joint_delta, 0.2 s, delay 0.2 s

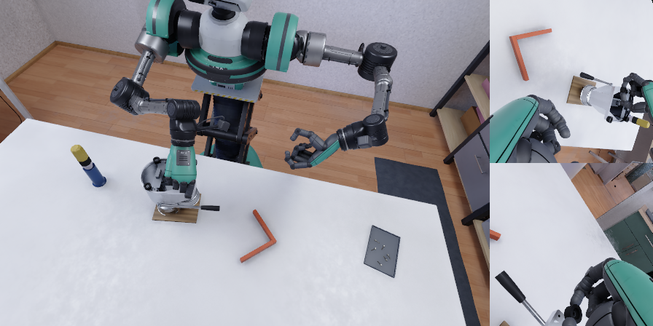R joints 72 10 -55 90 30 -93 33, 574 35 210, 6 -15 -99, 94 34 0, 6, tips 17 32 106, 18 61 107, 7 45 63, -10 43 56, -22 41 51. L joints 38 92 -28 102 149 -73 63, 432 281 314, -20 -98 -2, -53 9 84, 17, tips 17 -25 107, 17 -69 108, 6 -44 74, -10 -41 66, -22 -39 60. Torso joints 225. Base. Camera 925 245 851, -60 -9 -80, -22 97 5

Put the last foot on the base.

R495501497501496504502494t500503497i501493496m500500500r500499500l500500500 L500499500499501499499501t500500500i500500500m500500500r500500500l500500500
